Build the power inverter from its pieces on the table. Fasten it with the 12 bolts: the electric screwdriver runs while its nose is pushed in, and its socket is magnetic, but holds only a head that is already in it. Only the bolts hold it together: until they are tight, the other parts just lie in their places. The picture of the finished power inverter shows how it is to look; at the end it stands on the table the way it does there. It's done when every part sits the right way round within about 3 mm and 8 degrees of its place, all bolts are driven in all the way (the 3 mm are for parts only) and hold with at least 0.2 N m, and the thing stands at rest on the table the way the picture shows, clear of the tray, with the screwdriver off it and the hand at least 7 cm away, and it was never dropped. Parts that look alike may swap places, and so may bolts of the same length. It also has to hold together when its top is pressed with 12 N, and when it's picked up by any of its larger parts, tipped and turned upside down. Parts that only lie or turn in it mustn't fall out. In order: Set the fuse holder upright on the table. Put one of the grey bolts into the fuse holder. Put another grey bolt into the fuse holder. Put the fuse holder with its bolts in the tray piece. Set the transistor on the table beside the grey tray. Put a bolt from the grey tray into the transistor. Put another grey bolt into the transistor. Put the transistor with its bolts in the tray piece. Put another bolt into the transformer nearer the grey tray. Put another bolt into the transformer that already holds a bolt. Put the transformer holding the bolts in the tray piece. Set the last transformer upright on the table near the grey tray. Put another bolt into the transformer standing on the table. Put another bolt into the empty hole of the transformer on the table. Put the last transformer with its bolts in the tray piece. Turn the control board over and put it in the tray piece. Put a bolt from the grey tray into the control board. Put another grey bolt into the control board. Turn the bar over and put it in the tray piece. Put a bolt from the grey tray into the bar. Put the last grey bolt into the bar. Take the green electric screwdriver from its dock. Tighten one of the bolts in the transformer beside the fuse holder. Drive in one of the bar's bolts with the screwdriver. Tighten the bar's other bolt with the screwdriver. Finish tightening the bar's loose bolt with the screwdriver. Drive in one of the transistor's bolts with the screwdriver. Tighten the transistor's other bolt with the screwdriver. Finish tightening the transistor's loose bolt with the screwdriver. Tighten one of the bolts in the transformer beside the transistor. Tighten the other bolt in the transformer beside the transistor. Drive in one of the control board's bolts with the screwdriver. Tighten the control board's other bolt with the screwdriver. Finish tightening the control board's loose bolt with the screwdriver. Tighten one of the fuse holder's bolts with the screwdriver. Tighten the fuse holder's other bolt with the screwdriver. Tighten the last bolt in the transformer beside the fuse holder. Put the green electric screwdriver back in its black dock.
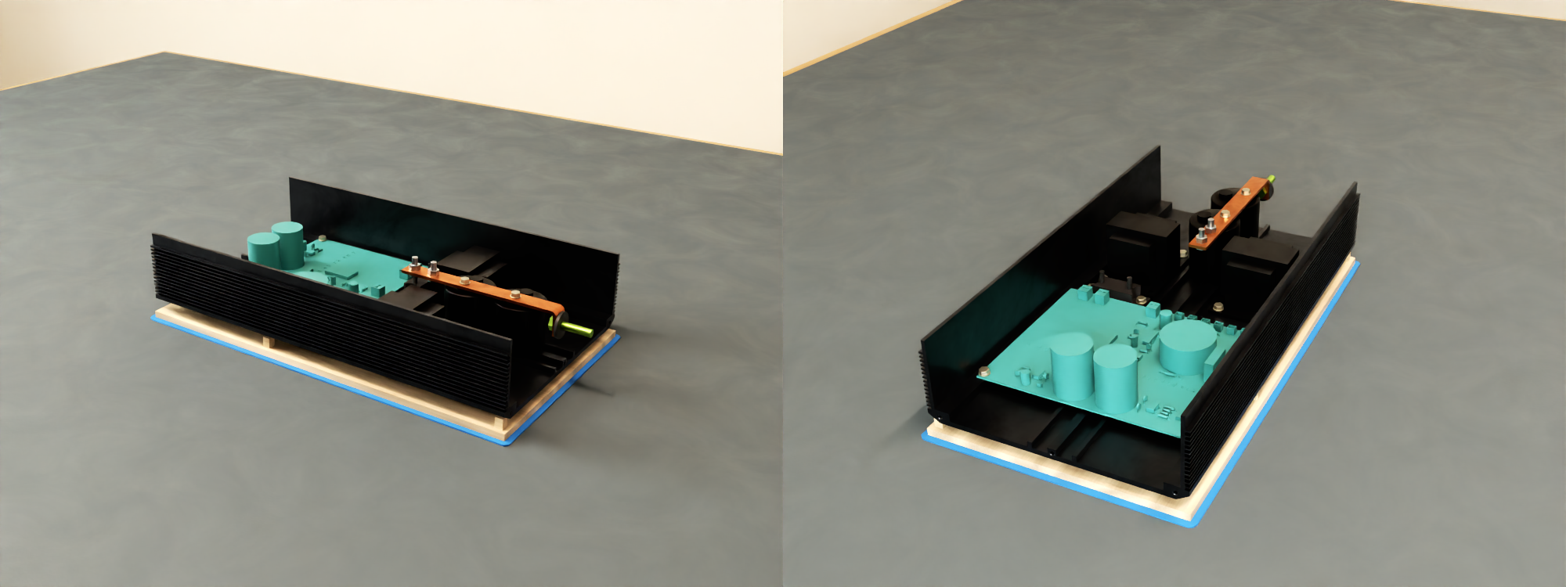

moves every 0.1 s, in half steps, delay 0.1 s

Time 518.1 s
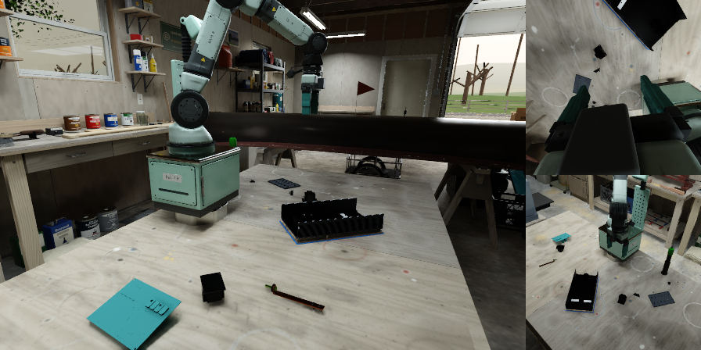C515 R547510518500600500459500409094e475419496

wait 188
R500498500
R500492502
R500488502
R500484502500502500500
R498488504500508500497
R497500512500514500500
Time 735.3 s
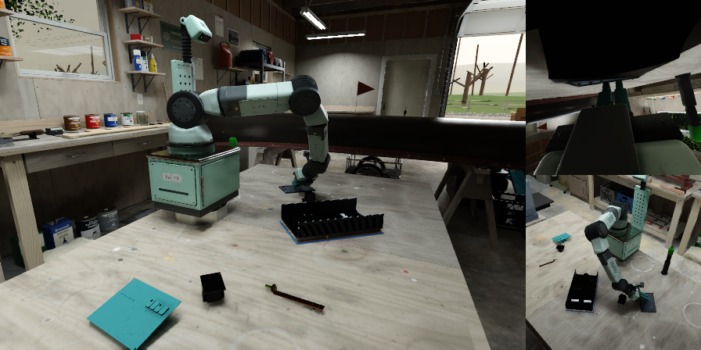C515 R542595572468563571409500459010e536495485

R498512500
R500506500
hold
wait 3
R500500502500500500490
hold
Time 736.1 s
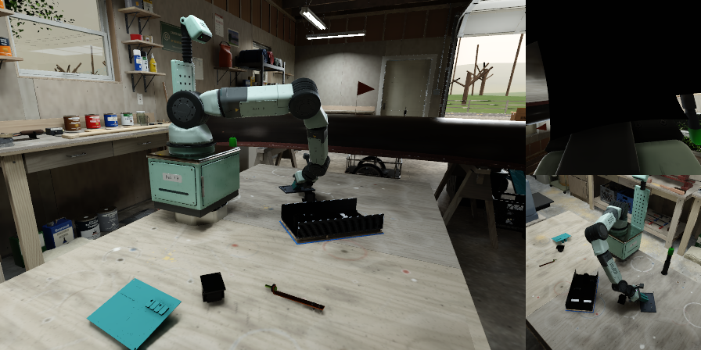C515 R542597571468563571409500459010e536496485

R500500500
hold
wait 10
R500498500
R500494500
R500486500
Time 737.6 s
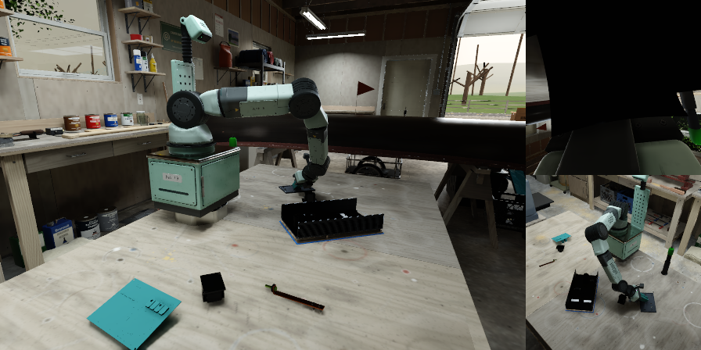C515 R542597572468563571409500459006e536496485

R499474494496500496500
R499462488489500491500
R500454482480498486500
R502452478472496481500
R503462468463494478500
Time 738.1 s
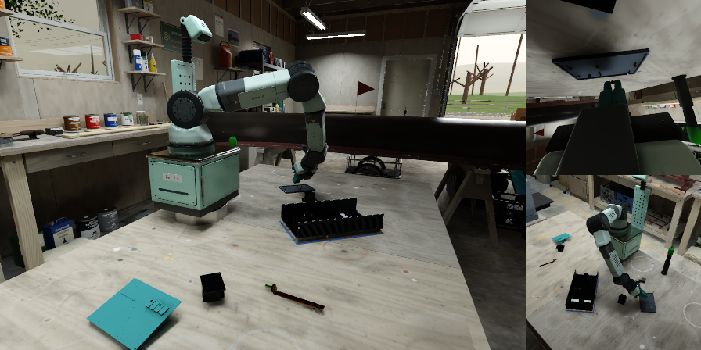C515 R542588569473573563409503458006e534483487

R506472459457494474500
R505484455453494471500
R505494455453494471500
R505498453451492471500
R505502451451492473500
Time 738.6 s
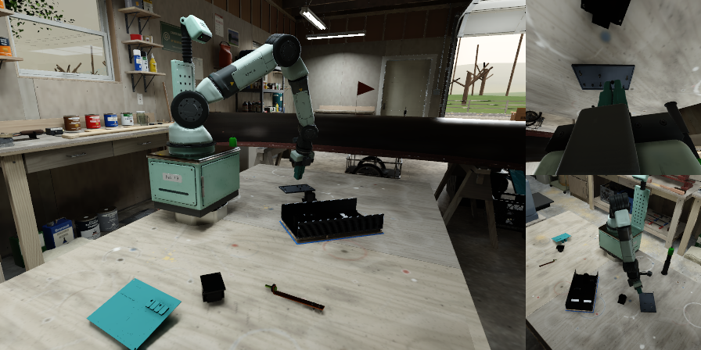C515 R543582556494597523414507450006e515455517

R505506453451492473500
R507512455451494473500
R508516459453494475500
R508518463457494478500
R507520469464494482500
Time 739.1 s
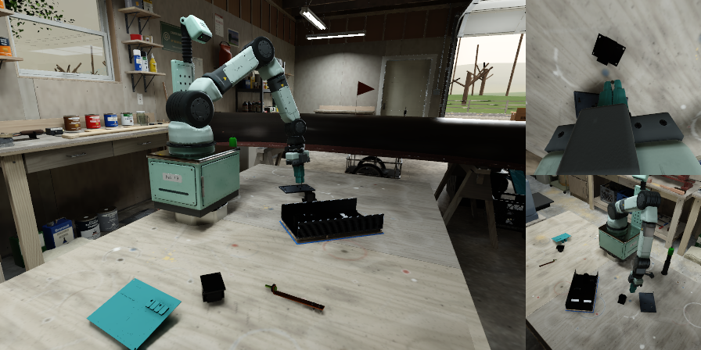C515 R545585544516597482418503443006e494458549

R503522475472496487500
R500518484483498492500
R501514492492498497500
hold
hold
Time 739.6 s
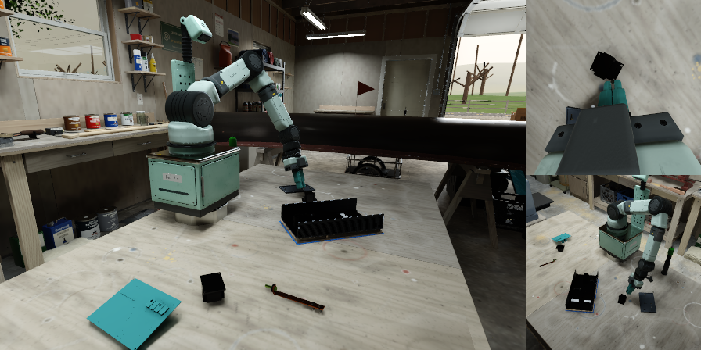C515 R545589541523592469419500441006e488467559

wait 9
R500504500
R498512500
R498522500
R500532500
R500532502
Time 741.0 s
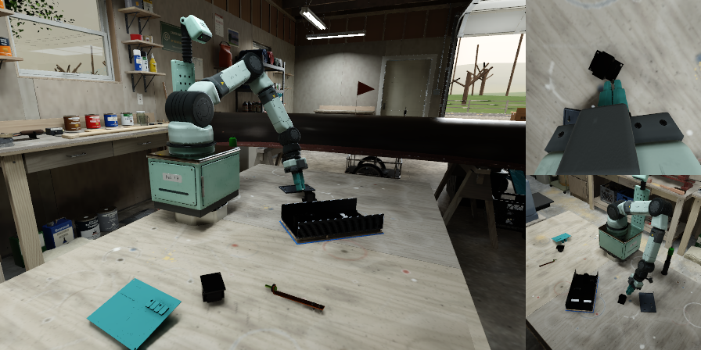C515 R545593541523592469419500441006e489470560

R500526502
R502518500
R502512498
hold
hold
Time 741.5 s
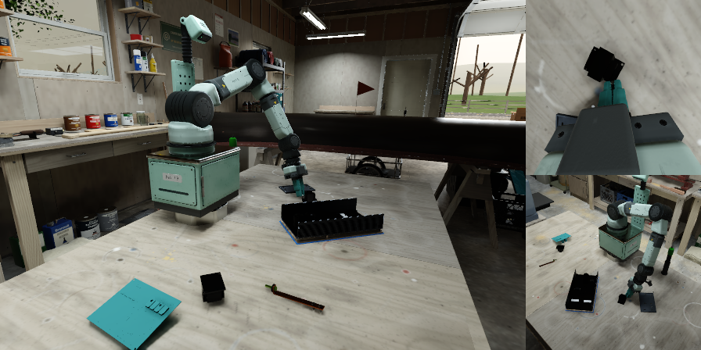C515 R545598541523592469419500441006e490474561

hold
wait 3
R502504500
R502506500
R500506500
R500506500
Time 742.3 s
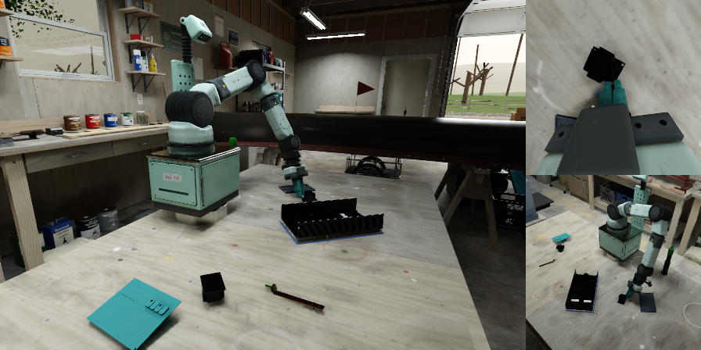C515 R546599541523592469419500441006e491475561

R500506500
R502508500
hold
R500506500
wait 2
R498504500
hold
R498506498
hold
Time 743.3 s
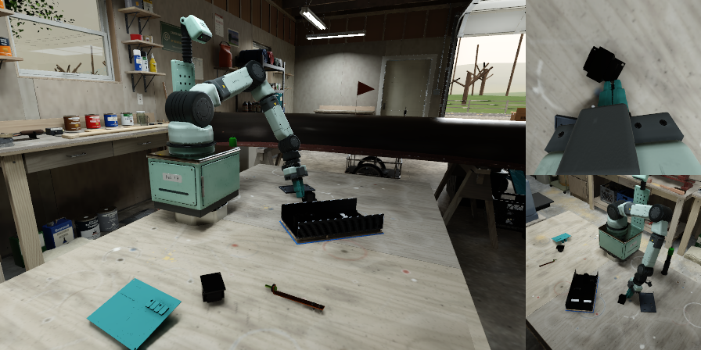C515 R546599541523592469419500441006e490475561

R500506498
hold
R502506498
hold
R502506500
R502506502
R500504502
hold
R500506500
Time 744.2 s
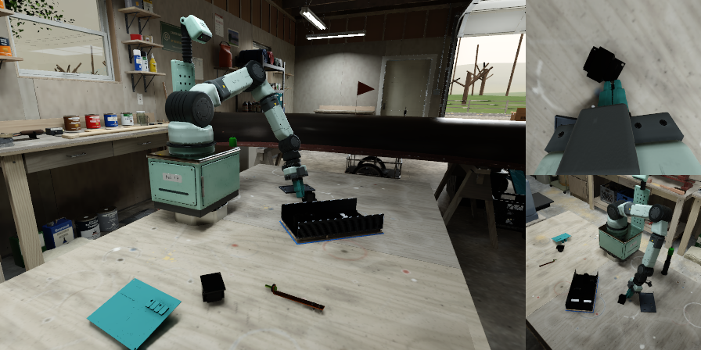C515 R546599541523592468419500441006e490475561

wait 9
R500504500500500500514
R500504500500500500505
hold
hold
hold
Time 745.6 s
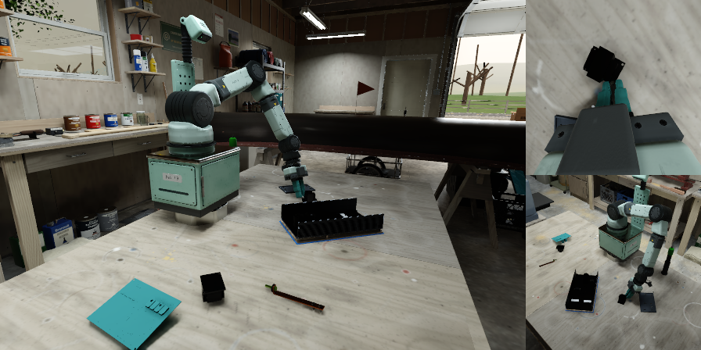C515 R546599541523592468419500441011e490475561

R498500500
R498496500
R498482500500500500505
R498466498
R498464500
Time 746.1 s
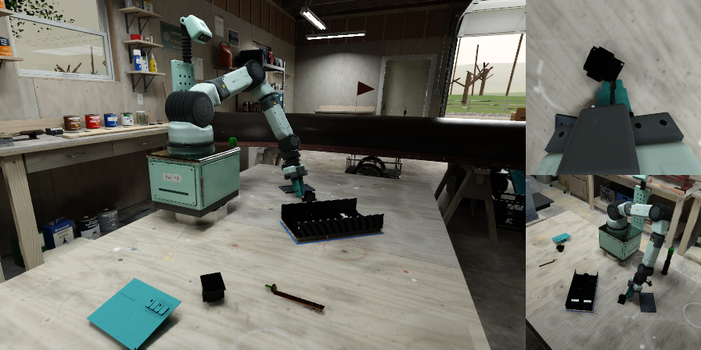C515 R545596541523592468419500441016e489472561

R498472500
R500484500
hold
R500498500
hold
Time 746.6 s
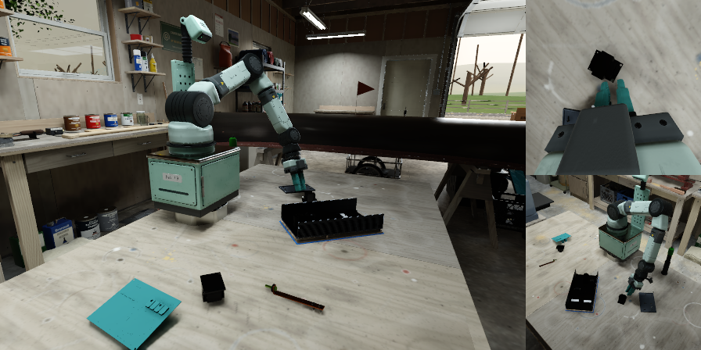C515 R545591541523592468419500441016e488469560

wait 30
R502496502502500500500
R503490506506502501500
R501486512513504505500
R500484518521504508500
R503480528529506511500
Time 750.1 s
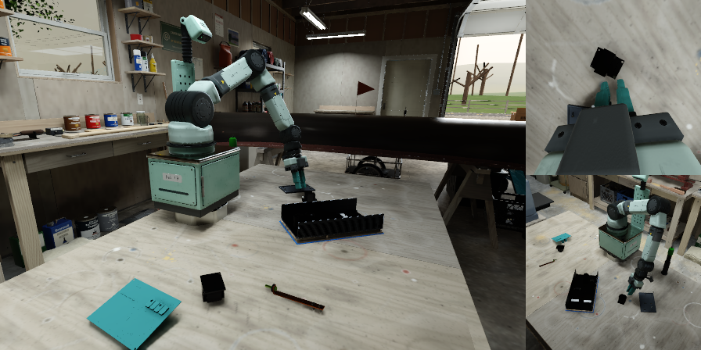C515 R545589543521594474418502442016e490465557

R504480536538508514500
R505484542544510519500
R505488544549512521500
R507492546551512523500
R507496546553510524500
